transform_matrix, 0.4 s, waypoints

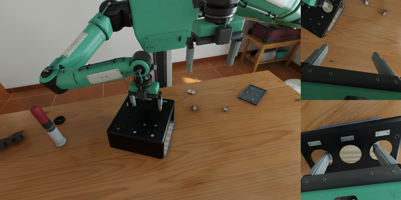R 452 -165 126, 0 1 -100, 42 91 1, 106. L 577 23 370, 0 0 -100, 0 100 0, 110. Camera 963 -194 624, -74 7 -67, 16 98 -8
right matrix: -0.909 0.418 0.002 0.452 0.418 0.909 0.005 -0.165 0.001 0.005 -1.000 0.126; gripper: 0.106
left matrix: -1.000 0.000 -0.003 0.577 0.000 1.000 0.003 0.023 0.003 0.003 -1.000 0.370; gripper: 0.110

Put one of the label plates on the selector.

right matrix: -0.909 0.417 0.002 0.453 0.417 0.909 0.005 -0.164 0.001 0.006 -1.000 0.175
left matrix: -1.000 0.000 -0.003 0.577 0.000 1.000 0.003 0.024 0.003 0.003 -1.000 0.370
